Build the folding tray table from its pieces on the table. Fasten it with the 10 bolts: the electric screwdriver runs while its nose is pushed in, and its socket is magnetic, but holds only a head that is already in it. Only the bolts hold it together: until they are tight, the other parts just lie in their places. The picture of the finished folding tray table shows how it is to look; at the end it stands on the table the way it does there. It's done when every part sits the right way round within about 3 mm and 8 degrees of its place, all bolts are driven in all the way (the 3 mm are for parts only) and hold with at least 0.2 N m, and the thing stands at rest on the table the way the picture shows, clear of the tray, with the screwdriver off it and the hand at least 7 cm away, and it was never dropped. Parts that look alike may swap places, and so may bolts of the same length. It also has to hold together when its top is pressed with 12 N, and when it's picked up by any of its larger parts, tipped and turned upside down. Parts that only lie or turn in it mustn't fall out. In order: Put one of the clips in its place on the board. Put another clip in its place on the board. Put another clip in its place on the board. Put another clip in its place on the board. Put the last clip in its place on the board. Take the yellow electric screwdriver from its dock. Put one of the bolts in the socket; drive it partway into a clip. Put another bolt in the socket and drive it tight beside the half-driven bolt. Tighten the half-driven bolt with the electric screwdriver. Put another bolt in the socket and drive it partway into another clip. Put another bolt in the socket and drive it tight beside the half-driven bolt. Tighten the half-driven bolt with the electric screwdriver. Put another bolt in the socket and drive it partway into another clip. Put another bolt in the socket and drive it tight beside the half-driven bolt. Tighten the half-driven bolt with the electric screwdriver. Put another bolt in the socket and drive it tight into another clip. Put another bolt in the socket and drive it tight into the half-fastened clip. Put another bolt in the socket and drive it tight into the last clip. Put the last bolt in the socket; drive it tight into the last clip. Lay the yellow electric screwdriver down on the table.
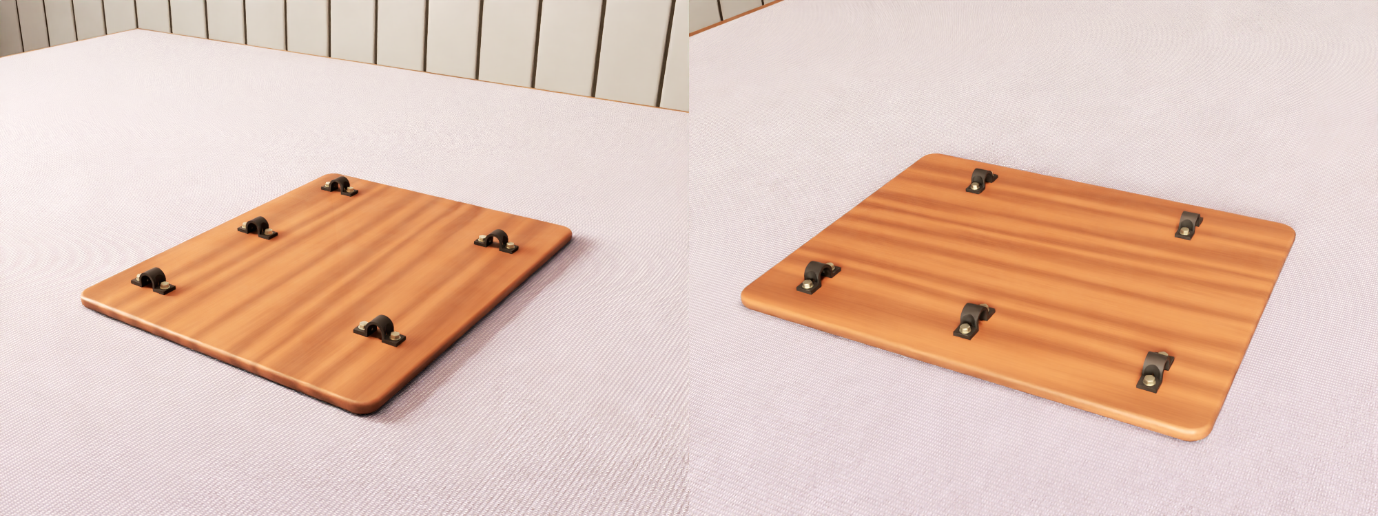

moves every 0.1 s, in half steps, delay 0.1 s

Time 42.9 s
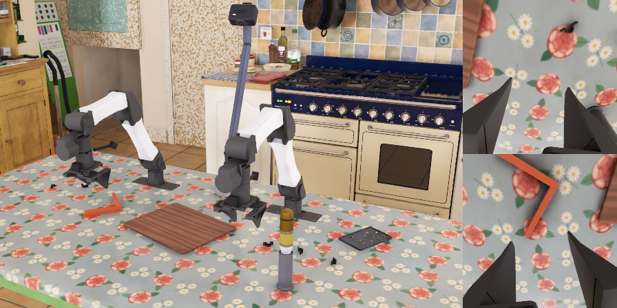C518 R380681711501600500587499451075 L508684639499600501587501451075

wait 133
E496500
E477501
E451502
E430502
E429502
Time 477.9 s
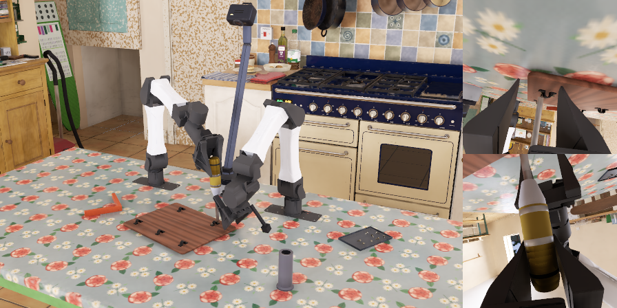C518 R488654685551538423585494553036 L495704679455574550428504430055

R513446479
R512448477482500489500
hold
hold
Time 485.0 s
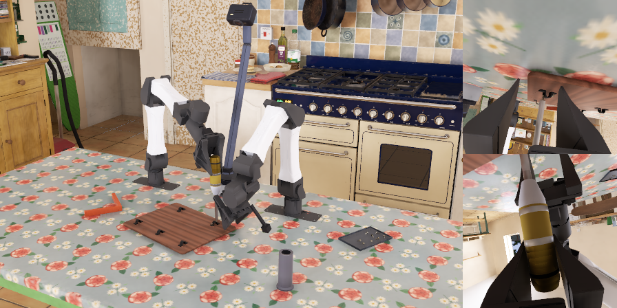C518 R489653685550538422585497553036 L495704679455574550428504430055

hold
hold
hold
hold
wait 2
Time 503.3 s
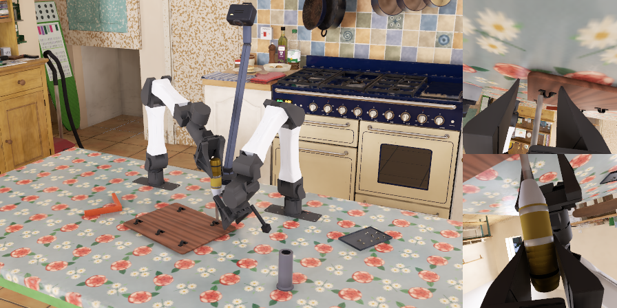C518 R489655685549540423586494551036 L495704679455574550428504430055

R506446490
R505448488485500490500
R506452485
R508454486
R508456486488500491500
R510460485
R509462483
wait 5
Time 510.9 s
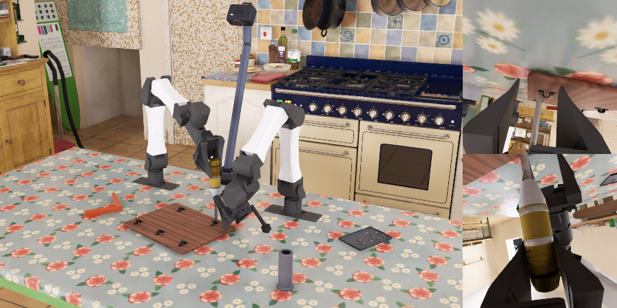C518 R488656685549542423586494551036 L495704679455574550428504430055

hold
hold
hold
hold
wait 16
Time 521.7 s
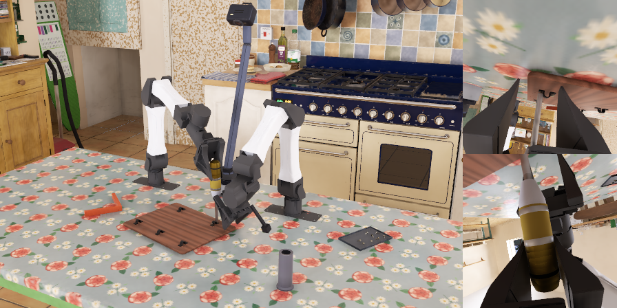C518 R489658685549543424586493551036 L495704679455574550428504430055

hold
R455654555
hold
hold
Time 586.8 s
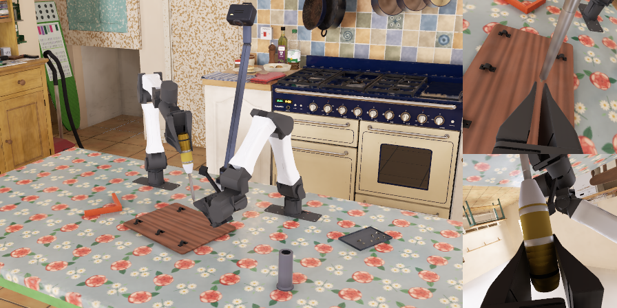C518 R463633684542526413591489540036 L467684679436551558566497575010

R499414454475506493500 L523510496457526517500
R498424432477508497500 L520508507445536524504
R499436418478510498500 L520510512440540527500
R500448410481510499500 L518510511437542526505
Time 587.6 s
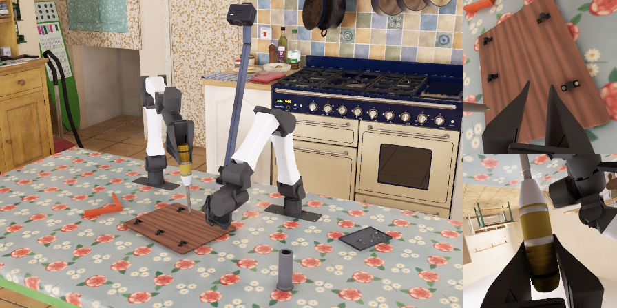C518 R464637664533532411594494533036 L475690679443569546582552524028

R497462417478510498500 L511490478435546523500
R497468433478508498500 L505486472434548521504
R497478454478506498500 L503484469434548521500
R497474467 L503486464435548519505
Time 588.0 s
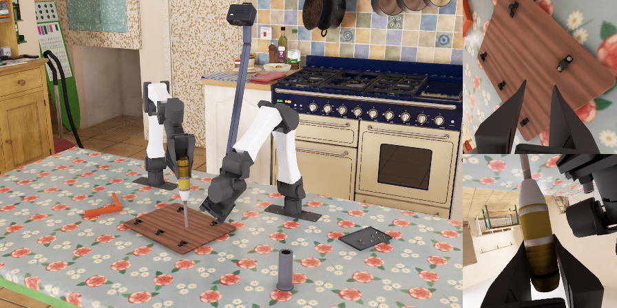C518 R463645652527536411596496528036 L479691677446577534574563475037

R498460476475502493500 L503488461435548516500
R497450479 L502494460437548515504
L505502460440548511500
L504510459440548508505
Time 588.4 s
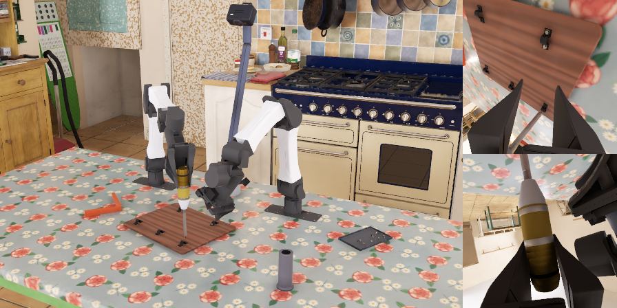C518 R463650651526537411596497527036 L480690671448583520553550432046

L505516460441546506500
L503520457443546505504
L501522458446542503500
L498530464457534501500
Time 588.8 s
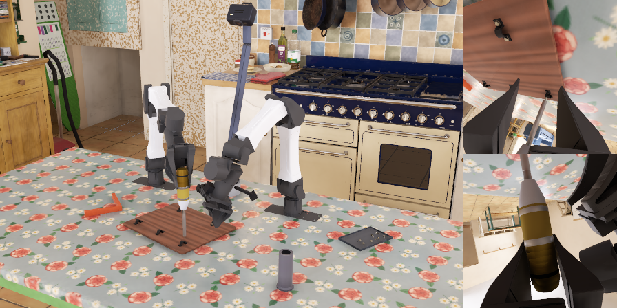C518 R463651651526537411596497527036 L481694663448585505525521405055

L499542478472524500500
L499542487486514499500
L500538496
L502530499
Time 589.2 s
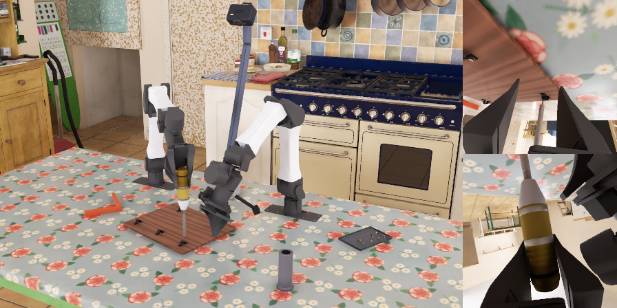C518 R463651651526537411596497527036 L481700658447585497508501400055

L504522503498502497500
hold
hold
hold
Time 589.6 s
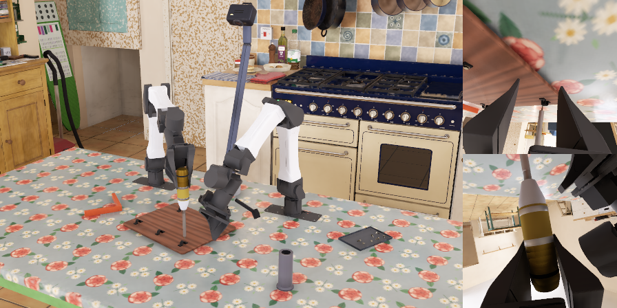C518 R463651651526537411596497527036 L481702658447585496508501400055

hold
hold
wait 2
L502512499501500497500
L502514499503500496500
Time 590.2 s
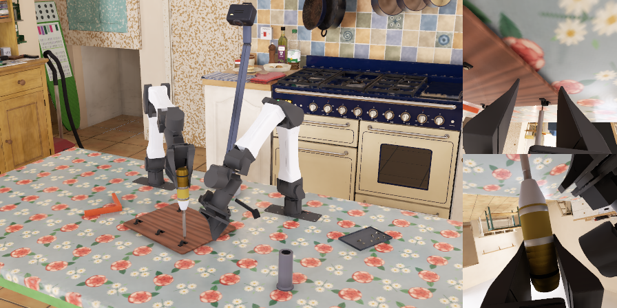C518 R463651651526537411596497527036 L481703658447585497508501400055

L500514500503500496500
L500512500
L501510497501500497500
L503514501503500496500
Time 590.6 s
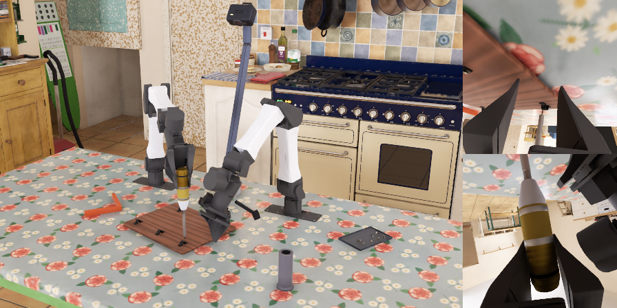C518 R463651651526537411596497527036 L482704658449586498508502400055

L511522503502500492500
L518528508505500488500
L531538510506498483500
L535544517507498480500
L537546516
L537544513507498480500
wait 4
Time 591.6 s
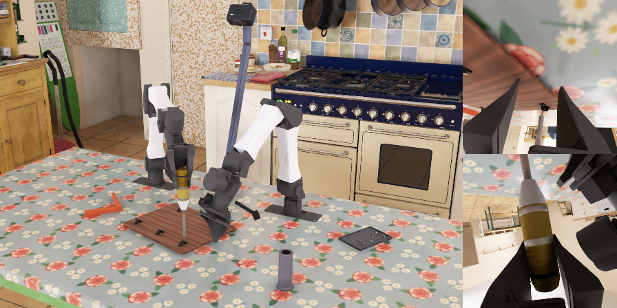C518 R463651651526537411596497527036 L482705658449586498508502400055

hold
hold
hold
hold
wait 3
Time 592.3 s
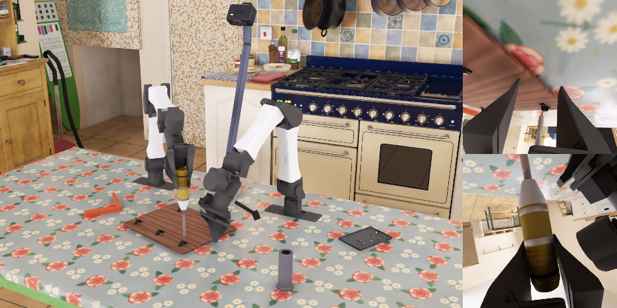C518 R463651651526537411596497527036 L482705658449586498508502400055

hold
hold
hold
hold
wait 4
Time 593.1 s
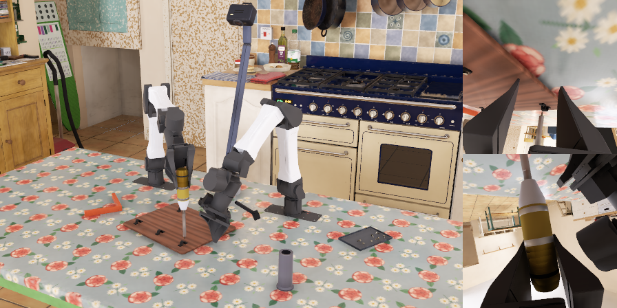C518 R463651651526537411596497527036 L482705658449586498508502400055

hold
hold
hold
hold
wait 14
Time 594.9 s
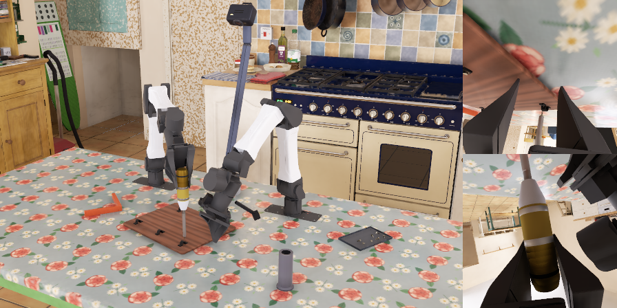C518 R463651651526537411596497527036 L482705658449586498508502400055

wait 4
R503436480
R504436479
R504436479476502490500
R504436479478502489500
R504438479
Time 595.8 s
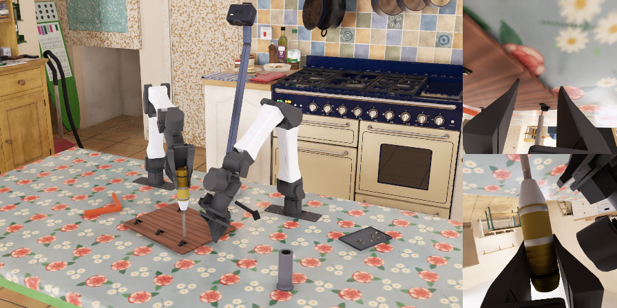C518 R463651651526537411596496527036 L482705658449586498508502400055

hold
R504436479
hold
hold
hold
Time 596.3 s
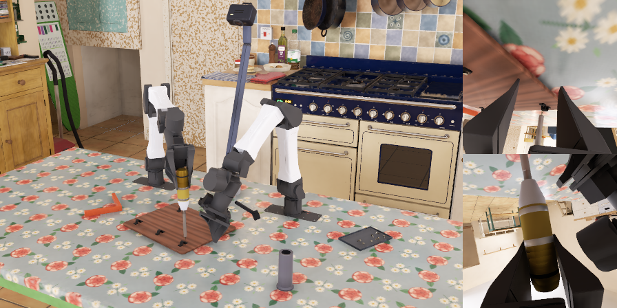C518 R463651651526537411596496527036 L482705658449586498508502400055

hold
hold
hold
hold
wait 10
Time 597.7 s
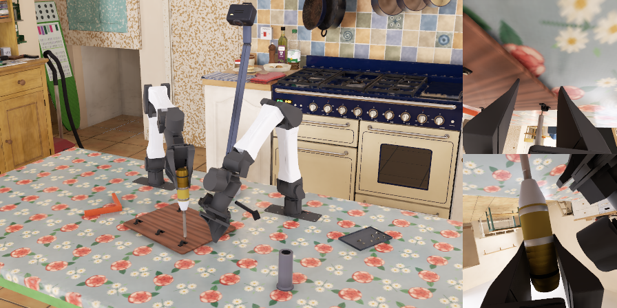C518 R463651651526537411596496527036 L482705658449586498508502400055

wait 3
R505432481
R506428483476500490500
R505422484
R508418486474500490500
R506426483476500490500
R506438478477500492500
R511446478478500494500
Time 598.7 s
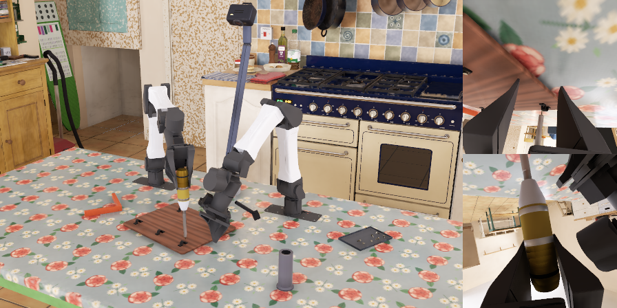C518 R463651651526538411596496527036 L482705658449586498508502400055

R507448475
R507450475480500493500
R507452475480500493500
R510450476480500493500
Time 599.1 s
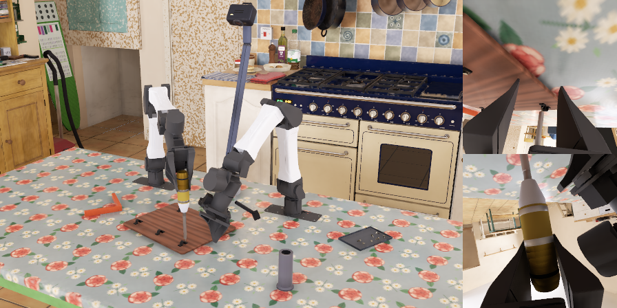C518 R463653650526539412596496527036 L482705658449586498508502400055

R511446478
R511444478478500494500
R508444477
R507446475480500493500
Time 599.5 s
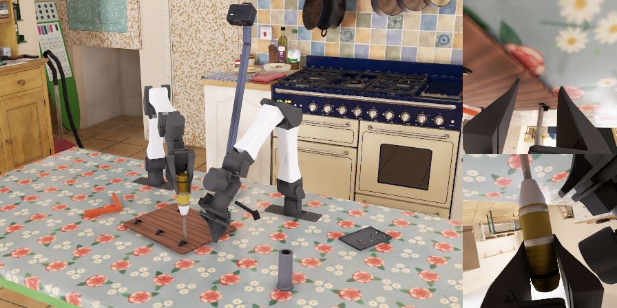C518 R464655650526540412596496527036 L482705658449586498508502400055

R507446475
R512450477
R510454476481500495500
R507456475
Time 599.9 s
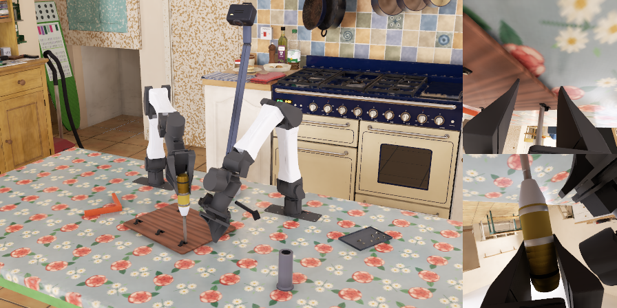C518 R464656649526540412596496527036 L482705658449586498508502400055

R510458476483500494500
R507460475
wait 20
R508462477484500495500
R506476485489500497500
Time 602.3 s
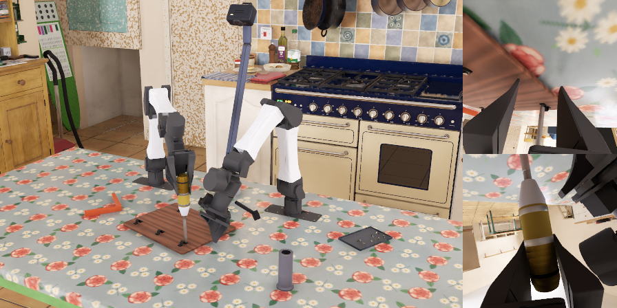C518 R464656649526540412596496527036 L482705658449586498508502400055

R503498496499500498500
R499540510512500505500
R495584524526500509500
R489624538540500514500
R484660553551500517500
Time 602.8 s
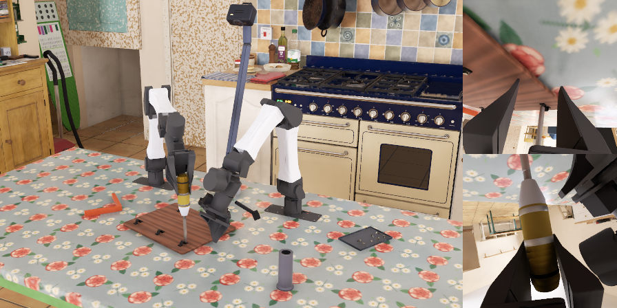C518 R464657650526541413596496527036 L482705658449586498508502400055

R479674560557500520500
R480680566560500521500
R478682567
hold
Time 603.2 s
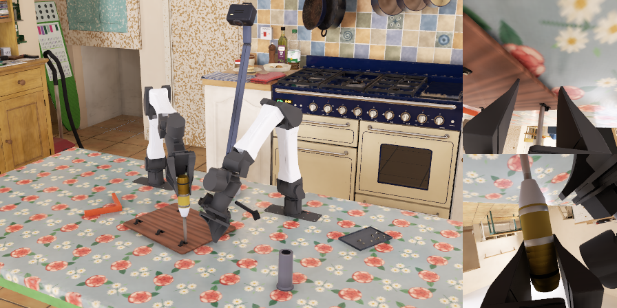C518 R464658650527542413596495527036 L482705658449586498508502400055

R476680567
hold
hold
hold
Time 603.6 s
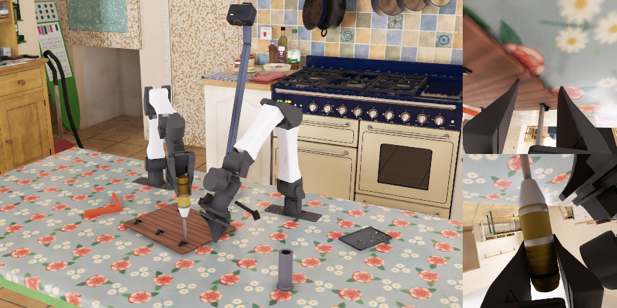C518 R464658650527542413596495527036 L482705658449586498508502400055

R476680567
hold
hold
R476680567
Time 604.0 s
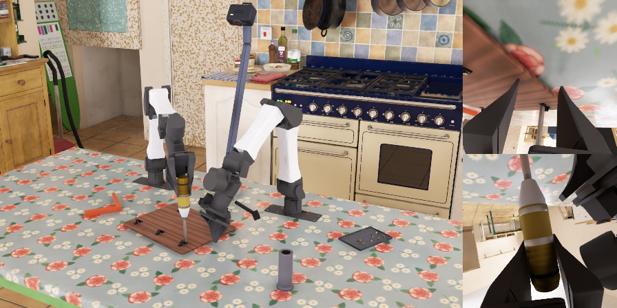C518 R464658650527542413596495527036 L482705658449586498508502400055

hold
R478668563557500520500
R483610539537500513500
R490542515515500506500
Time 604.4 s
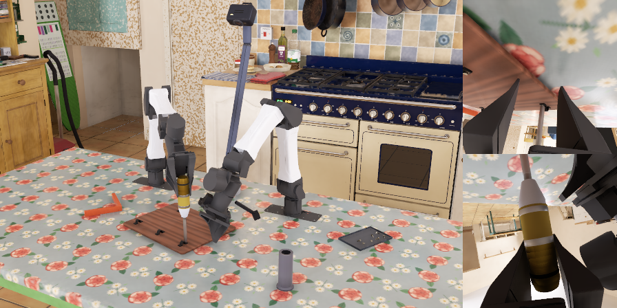C518 R464658650526541413596495527036 L482705658449586498508502400055

R496484498496500500500
R501438486481500495500
R505414484473500492500
R506398483469500490500
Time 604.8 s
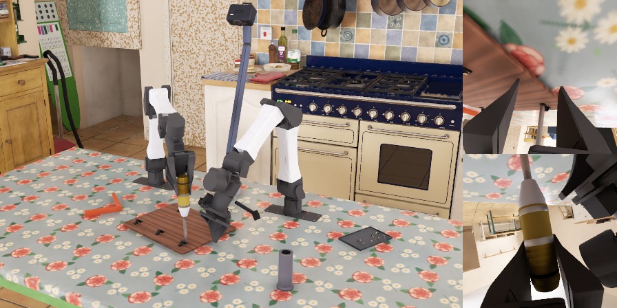C518 R463656649526540412596496527036 L482705658449586498508502400055

R505398481469500490500
R505398481
hold
hold
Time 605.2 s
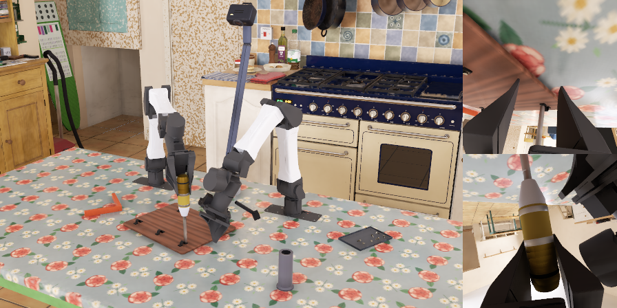C518 R463656649526540412596496527036 L482705658449586498508502400055

hold
hold
hold
hold
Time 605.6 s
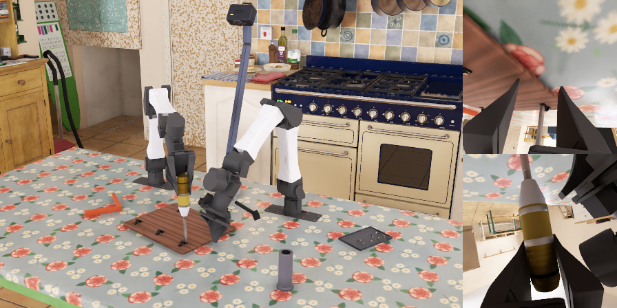C518 R463656649526540412596496527036 L482705658449586498508502400055

hold
hold
hold
hold
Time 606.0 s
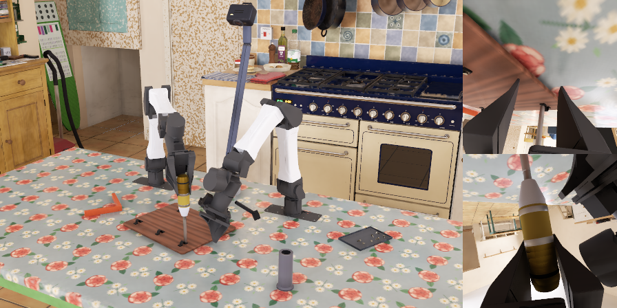C518 R463656649526540412596496527036 L482705658449586498508502400055

hold
hold
hold
hold
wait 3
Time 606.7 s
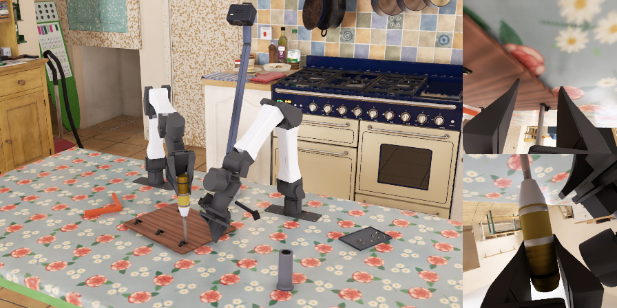C518 R463656649526540412596496527036 L482705658449586498508502400055

hold
hold
hold
hold
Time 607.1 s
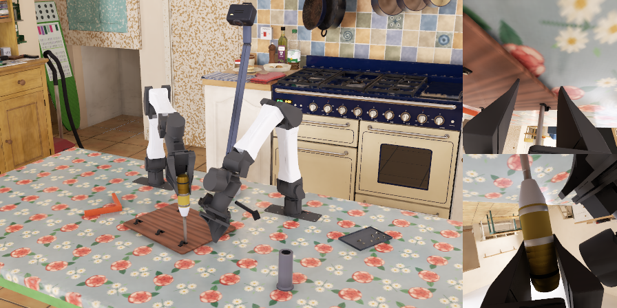C518 R463656649526540412596496527036 L482705658449586498508502400055

hold
hold
hold
hold
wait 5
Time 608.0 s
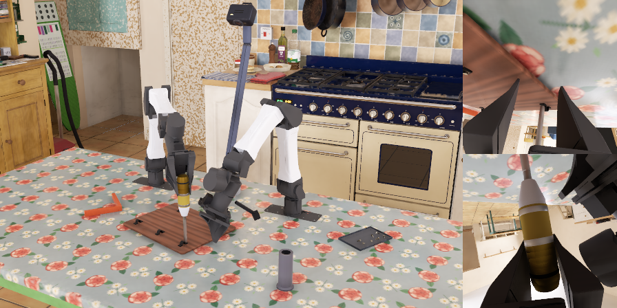C518 R463656649526540412596496527036 L482705658449586498508502400055

hold
hold
hold
hold
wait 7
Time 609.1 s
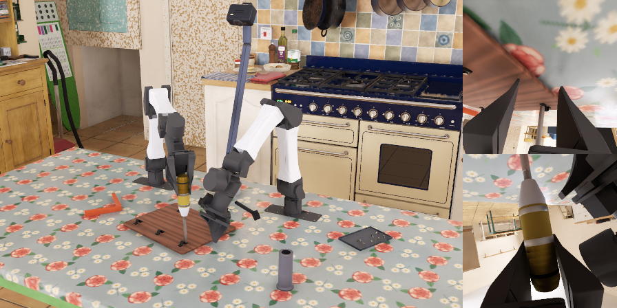C518 R463656649526540412596496527036 L482705658449586498508502400055

hold
hold
hold
hold
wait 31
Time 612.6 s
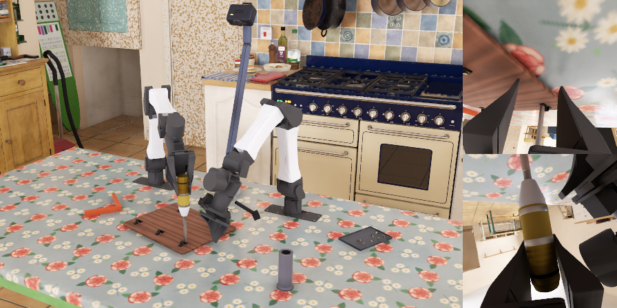C518 R463656649526540412596496527036 L482705658449586498508502400055

hold
hold
hold
hold
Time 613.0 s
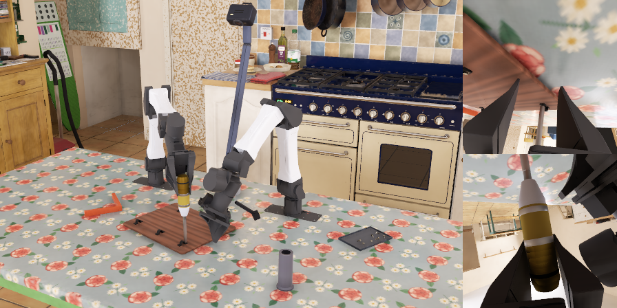C518 R463656649526540412596496527036 L482705658449586498508502400055

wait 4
R507388480465500487500
R506360478457500485500
R508330477450500485500
R509302479444500481500
R506284478443500480500
